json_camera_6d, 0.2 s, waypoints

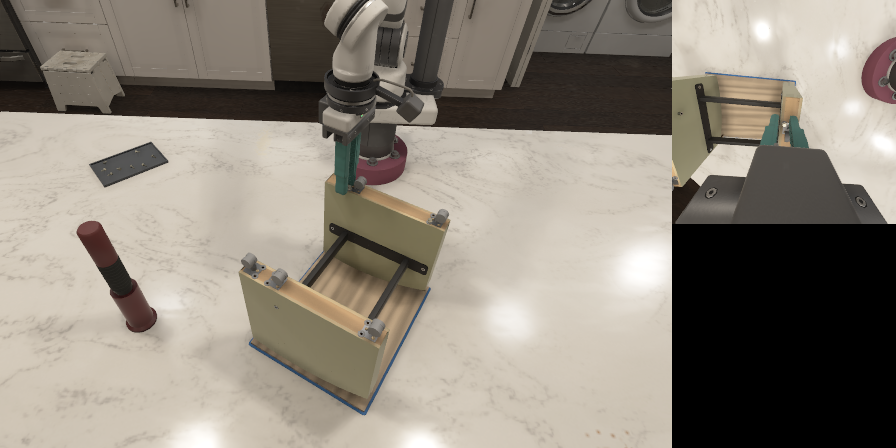R 15 -67 636, -3 69 73, 51 -61 61, 15. Camera 610, 4 -69 -72
{"arm": {"position": [0.015, -0.067, 0.636], "rotation": [-0.861, -0.387, 0.328, 0.507, -0.614, 0.605], "gripper": 0.015}}

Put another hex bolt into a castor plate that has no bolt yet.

{"arm": {"position": [0.012, -0.077, 0.626], "rotation": [-0.866, -0.382, 0.323, 0.499, -0.617, 0.608], "gripper": 0.015}}
